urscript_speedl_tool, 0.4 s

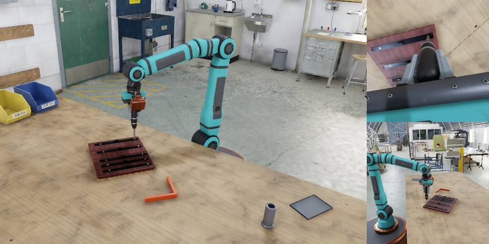R -220 688 1523, 0 100 0, 93 0 37, 32. Base. Camera 858, 2 43 90, 100 -5 0

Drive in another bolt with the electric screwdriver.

speedl(in_tool([0.000, 0.000, 0.000, 0.00, 0.00, 0.00]), a=5)
rq_move(255)
set_base([0.000, 0.000, 0.000])
